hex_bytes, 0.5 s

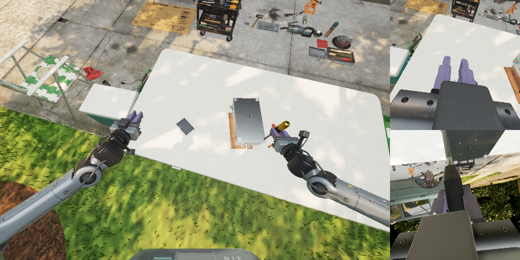R 389 660 252, 2 53 85, -100 0 2, 30. L -247 570 291, 17 42 89, 98 0 -18, 18. Base. Head 0 69. Camera 1758, 0 93 36, 100 0 0

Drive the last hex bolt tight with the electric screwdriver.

81D7FE819800800800FED800800800800800800CEA800800800800800
